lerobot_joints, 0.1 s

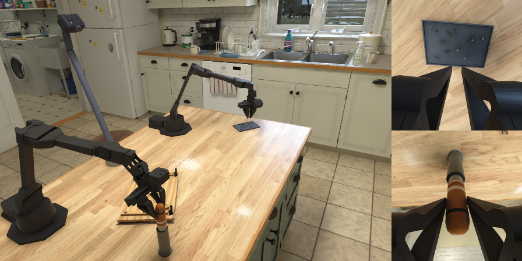R joints 18 17 83 -11 53 23, 576 -338 168, 48 -1 -88, 2 100 0, 31. L joints -26 26 81 0 73 -64, 482 680 80, 0 1 -100, 61 79 1, 15. Camera 1051 -849 784, -48 76 -44, 86 51 -5
{"right_j1.pos": 17.7, "right_j2.pos": 16.7, "right_j3.pos": 83.1, "right_j4.pos": -11.1, "right_j5.pos": 53.2, "right_j6.pos": 23.2, "right_grip.pos": 47, "left_j1.pos": -26.3, "left_j2.pos": 25.8, "left_j3.pos": 81.4, "left_j4.pos": -0.3, "left_j5.pos": 72.6, "left_j6.pos": -64.2, "left_grip.pos": 23}

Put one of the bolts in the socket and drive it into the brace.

{"right_j1.pos": 17.7, "right_j2.pos": 16.7, "right_j3.pos": 83.1, "right_j4.pos": -11.1, "right_j5.pos": 53.2, "right_j6.pos": 23.2, "right_grip.pos": 40, "left_j1.pos": -26.3, "left_j2.pos": 25.8, "left_j3.pos": 81.4, "left_j4.pos": -0.3, "left_j5.pos": 72.3, "left_j6.pos": -65.7, "left_grip.pos": 12}
